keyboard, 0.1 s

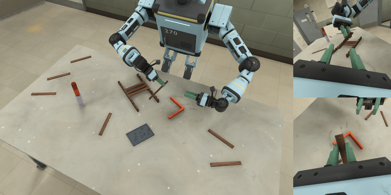R 106 966 934, 71 66 -24, 9 -42 -90, 20. L 248 952 837, -90 1 43, 37 50 78, 46. Base. Camera 1118, 0 76 65, 100 0 0

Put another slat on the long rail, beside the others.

R> a10 f7 w5 i2 q2 j6 x20 L> d2 s1
